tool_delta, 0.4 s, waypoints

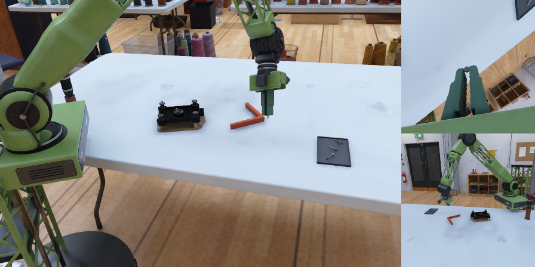R 179 563 1001, -6 82 -57, 75 -34 -57, 8. Base. Camera 653, -3 52 85, 100 7 0

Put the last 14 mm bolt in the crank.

R482447486485525457492 B500500500
